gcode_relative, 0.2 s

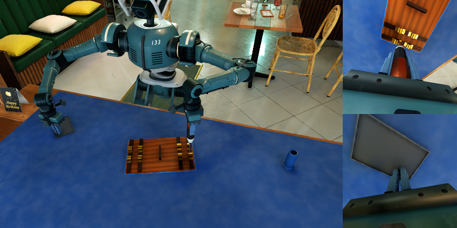R 506 -358 775, -4 0 -100, 2 100 0, 6. L 449 331 925, 0 -1 -100, -88 -47 0, 31. Base. Camera 1201 518 1663, -72 -26 -64, -32 95 -3

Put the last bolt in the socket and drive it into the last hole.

T1 G91 G1 X0.0 Y-0.1 Z4.0 A0.0 B0.0 C0.0 S5.8
T2 G91 G1 X0.0 Y0.1 Z-3.0 A0.0 B0.0 C0.0 S0.0
